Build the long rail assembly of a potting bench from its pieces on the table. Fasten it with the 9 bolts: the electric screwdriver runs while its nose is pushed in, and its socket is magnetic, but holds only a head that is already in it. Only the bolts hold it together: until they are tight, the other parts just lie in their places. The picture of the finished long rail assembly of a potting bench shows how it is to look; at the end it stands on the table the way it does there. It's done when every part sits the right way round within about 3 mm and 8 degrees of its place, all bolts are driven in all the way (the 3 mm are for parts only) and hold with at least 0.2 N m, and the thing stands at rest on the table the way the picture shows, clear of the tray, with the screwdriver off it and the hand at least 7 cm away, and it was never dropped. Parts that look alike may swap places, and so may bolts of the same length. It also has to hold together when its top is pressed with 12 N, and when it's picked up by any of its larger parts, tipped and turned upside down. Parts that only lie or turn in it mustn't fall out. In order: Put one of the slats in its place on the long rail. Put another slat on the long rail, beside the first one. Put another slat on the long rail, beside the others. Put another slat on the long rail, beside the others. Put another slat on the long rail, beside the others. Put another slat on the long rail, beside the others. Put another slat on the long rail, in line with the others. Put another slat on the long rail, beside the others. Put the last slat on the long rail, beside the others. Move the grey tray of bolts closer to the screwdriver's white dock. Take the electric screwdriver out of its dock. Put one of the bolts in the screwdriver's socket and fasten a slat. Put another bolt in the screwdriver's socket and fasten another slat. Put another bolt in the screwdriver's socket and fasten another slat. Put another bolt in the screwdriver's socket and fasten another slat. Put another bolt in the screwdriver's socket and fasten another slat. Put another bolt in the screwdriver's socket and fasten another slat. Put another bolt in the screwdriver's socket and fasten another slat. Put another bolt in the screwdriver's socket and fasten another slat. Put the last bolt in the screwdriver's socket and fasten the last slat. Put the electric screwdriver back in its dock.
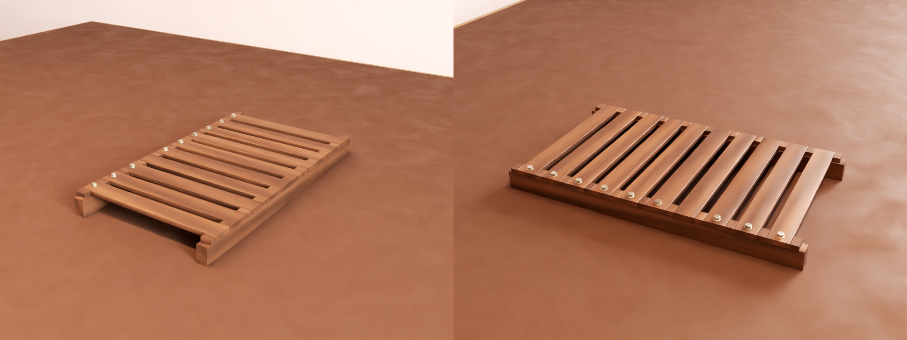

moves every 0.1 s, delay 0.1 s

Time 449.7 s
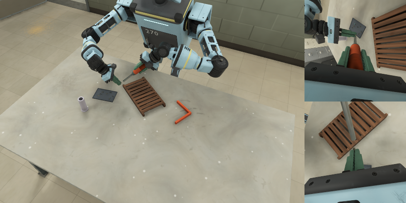C550 R447748497557582500499500400002e394709571 L475719496429571501571571499029e588698482

L492509504
L493508503
L495505501
L497503500
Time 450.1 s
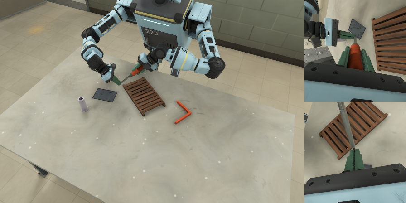C550 R447748497557582500499500400002e394709571 L472723497429571501571571499029e585700482

hold
L499501502
L500501502
L501502501
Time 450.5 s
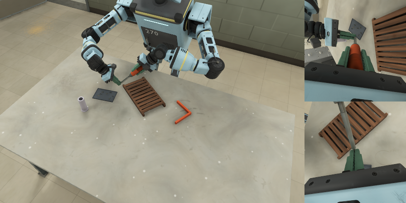C550 R446748498557582500500500400002e394709571 L472723497429571500571571499029e584700482

L501502500
L501502498
L500501498
L499500498
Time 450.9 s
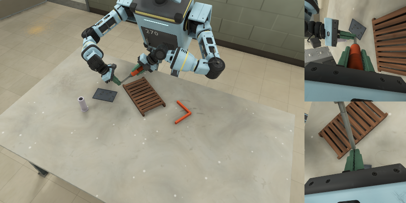C550 R446749497557582500499500400002e394710571 L472723497429570501570571499029e585701482

L498499498
L498499499
L498499501
L499499502
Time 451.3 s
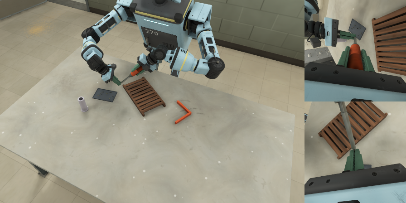C550 R446748497557582500499500400002e394709571 L472723497429571502571571499029e584700482

L499499502
L500500502
L500501502
L499502500
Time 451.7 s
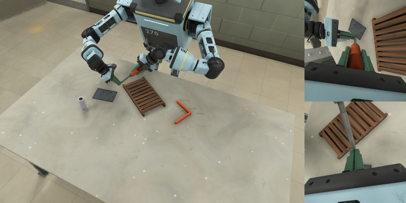C550 R446748497557582500500500400002e394709571 L472723497429571500571571499029e584700482

L497502499
L496503499
L495503500
hold
